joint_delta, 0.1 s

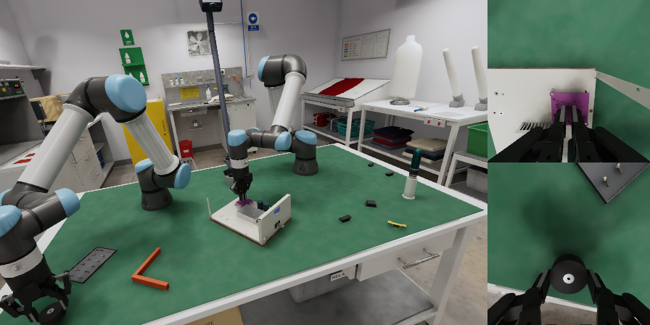R joints -37 25 105 130 90 -52, 602 -664 817, 0 0 -100, -26 97 0, 54. L joints 48 14 120 134 90 -99, 280 -30 822, 0 0 -100, -54 84 0, 7. Camera 1167 -251 1360, -89 24 -38, 29 95 -8

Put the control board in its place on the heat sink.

R500500500500500500491 L501503499503500501493
